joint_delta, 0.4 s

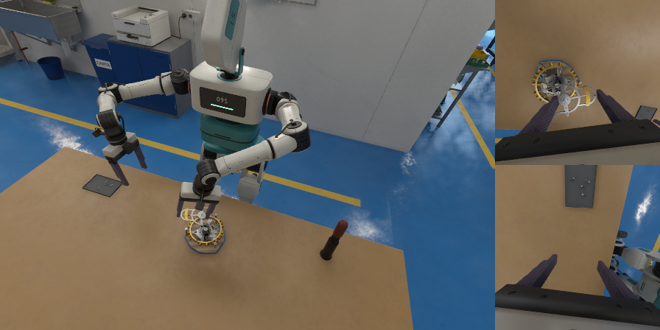R joints 71 59 -64 106 -90 95 140, 443 -266 153, 0 17 -99, -100 8 1, 100. L joints 104 21 -113 79 -63 64 75, 528 44 141, -1 -27 -96, 44 -87 24, 95. Torso joints 331. Base. Camera 1040 366 954, -71 -18 -68, -32 95 7

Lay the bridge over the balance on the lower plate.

R528481471513441567480500 L489394443426448564504494 B500500500
